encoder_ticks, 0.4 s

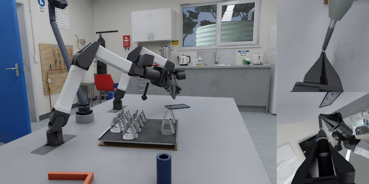R joints 50 26 91 -12 79 7, 414 190 182, 45 86 -25, -85 50 17, 33. L joints -19 21 98 54 54 70, 448 295 96, 28 -52 -81, -95 -3 -31, 1. Camera 672 -941 344, -34 93 -16, 94 34 -3
2622,2346,3081,1906,2942,2132,33,1828,2286,3165,2664,2666,2839,1

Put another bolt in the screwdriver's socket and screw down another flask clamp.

2625,2346,3081,1910,2954,2158,23,1821,2250,3229,2601,2651,2870,0
